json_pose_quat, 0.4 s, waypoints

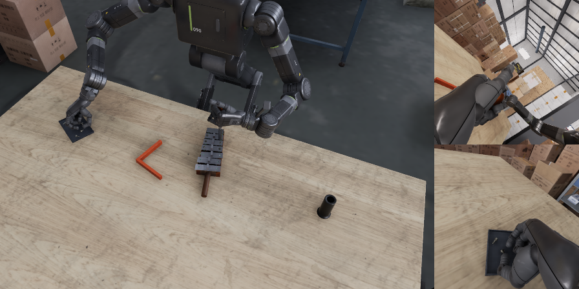R 513 -380 15, 27 21 -94, 63 -78 1, 5, tips 18 32 106, 18 62 108, 6 43 74, -10 40 66, -21 39 59. L 339 135 235, -40 -89 21, -91 39 -10, 0, tips 68 -94 79, 22 -32 70, 5 -30 61, -11 -28 58, -29 -50 72. Base. Camera 1167 517 1083, -58 -25 -77, -40 91 1
{"right": {"position": [0.513, -0.380, 0.015], "rotation": [0.056, -0.928, -0.329, -0.166], "gripper": 0.005, "thumb": [0.018, 0.032, 0.106], "index": [0.018, 0.062, 0.108], "middle": [0.006, 0.043, 0.074], "ring": [-0.010, 0.040, 0.066], "little": [-0.021, 0.039, 0.059]}, "left": {"position": [0.339, 0.135, 0.235], "rotation": [0.631, 0.314, -0.546, 0.453], "gripper": 0.000, "thumb": [0.068, -0.094, 0.079], "index": [0.022, -0.032, 0.070], "middle": [0.005, -0.030, 0.061], "ring": [-0.011, -0.028, 0.058], "little": [-0.029, -0.050, 0.072]}, "base": [0.000, 0.000, 0.000]}

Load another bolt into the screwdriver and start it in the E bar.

{"right": {"position": [0.514, -0.380, -0.001], "rotation": [0.056, -0.929, -0.325, -0.165], "gripper": 0.006, "index": [0.019, 0.062, 0.108], "middle": [0.007, 0.043, 0.074]}, "left": {"position": [0.339, 0.135, 0.236], "rotation": [0.630, 0.314, -0.547, 0.453], "thumb": [0.064, -0.096, 0.080], "index": [0.022, -0.035, 0.064], "middle": [0.005, -0.033, 0.058], "ring": [-0.012, -0.030, 0.054]}}
